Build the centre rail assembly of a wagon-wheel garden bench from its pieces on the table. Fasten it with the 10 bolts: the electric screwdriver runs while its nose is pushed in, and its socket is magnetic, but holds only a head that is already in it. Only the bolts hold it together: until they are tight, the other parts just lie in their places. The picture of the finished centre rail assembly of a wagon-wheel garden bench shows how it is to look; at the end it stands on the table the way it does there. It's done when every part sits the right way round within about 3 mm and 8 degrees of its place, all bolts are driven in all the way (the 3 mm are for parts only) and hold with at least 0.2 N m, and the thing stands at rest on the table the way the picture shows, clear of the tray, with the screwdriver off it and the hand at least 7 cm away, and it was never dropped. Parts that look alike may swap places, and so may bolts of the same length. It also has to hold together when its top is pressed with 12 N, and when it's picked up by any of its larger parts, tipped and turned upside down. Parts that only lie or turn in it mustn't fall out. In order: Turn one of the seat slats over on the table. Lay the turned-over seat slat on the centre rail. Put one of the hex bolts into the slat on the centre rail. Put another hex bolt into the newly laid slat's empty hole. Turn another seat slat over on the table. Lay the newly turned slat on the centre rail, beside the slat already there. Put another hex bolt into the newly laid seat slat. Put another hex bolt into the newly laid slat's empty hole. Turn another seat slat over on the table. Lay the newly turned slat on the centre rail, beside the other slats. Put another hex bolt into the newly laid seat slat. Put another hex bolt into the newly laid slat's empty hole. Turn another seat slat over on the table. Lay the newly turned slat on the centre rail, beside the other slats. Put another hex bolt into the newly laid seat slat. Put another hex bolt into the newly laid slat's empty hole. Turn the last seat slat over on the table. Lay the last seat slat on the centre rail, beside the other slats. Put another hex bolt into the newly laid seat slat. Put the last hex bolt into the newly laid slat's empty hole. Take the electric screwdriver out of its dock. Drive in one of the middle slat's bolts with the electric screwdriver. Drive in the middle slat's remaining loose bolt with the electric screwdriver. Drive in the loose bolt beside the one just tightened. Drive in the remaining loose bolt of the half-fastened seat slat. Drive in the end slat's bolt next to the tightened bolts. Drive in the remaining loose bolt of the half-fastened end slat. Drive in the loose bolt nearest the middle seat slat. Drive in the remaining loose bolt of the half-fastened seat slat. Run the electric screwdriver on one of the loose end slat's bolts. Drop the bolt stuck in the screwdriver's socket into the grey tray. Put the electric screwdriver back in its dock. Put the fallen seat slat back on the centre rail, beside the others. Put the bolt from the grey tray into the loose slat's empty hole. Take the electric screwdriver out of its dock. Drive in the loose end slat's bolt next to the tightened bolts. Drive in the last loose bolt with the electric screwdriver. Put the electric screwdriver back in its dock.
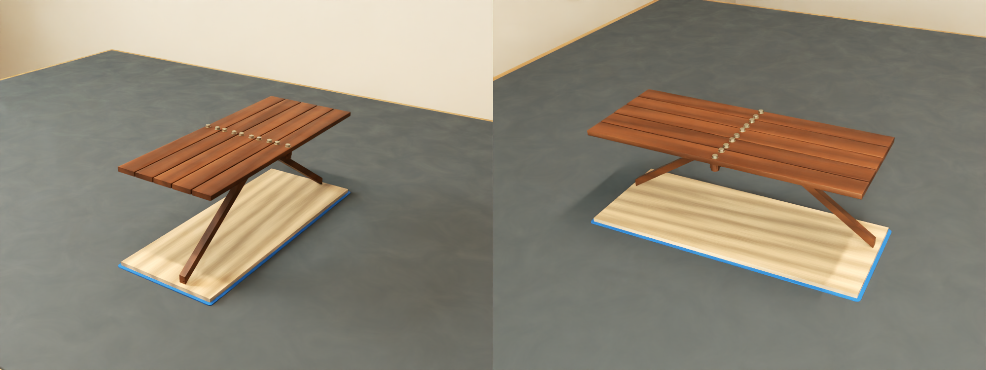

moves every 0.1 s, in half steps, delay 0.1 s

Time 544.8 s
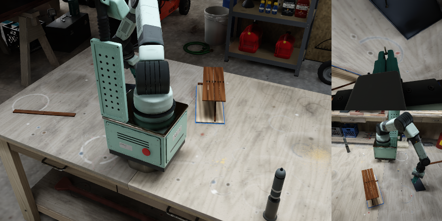C535 R465727646534593512438512578006e475609596

R604462500513552465500
R606462497513550465500
R609462495511550463500
R606464489509550462500
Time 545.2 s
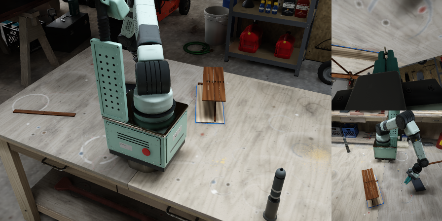C535 R484719645556583506469514594006e473608595

R597470485504548460500
R596470481502548461500
R600468478502550459500
R601466476500550457500
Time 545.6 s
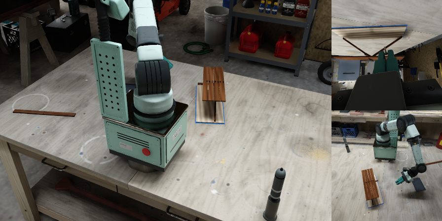C535 R505713642575565485508513599006e472613598

R601468474496548458500
R604470467491548457500
R598472458489546457500
R595478455488546458500
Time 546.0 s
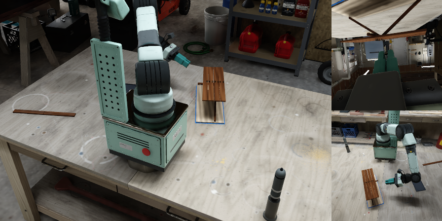C535 R528705635580536452549507587006e477628605

R589488454486544462500
R566512464488534470500
R538534476492522481500
R518540486496510491500
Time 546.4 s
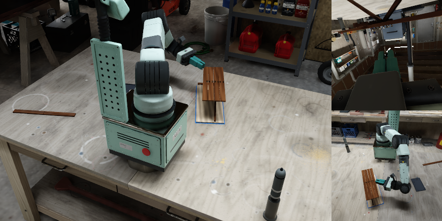C535 R542707628571515431570501572006e486645608

R507530495
R500516500500500500500
hold
hold
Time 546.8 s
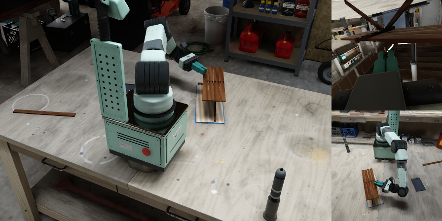C535 R543711627570513430571500571006e487649609

hold
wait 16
R499502494
R498502488
R496504478
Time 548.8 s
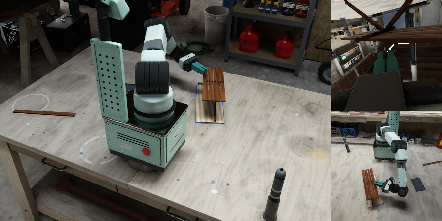C535 R543711627570513430571500571006e487649609

R496506468
R494506460
R494504460
R495504466e504478497
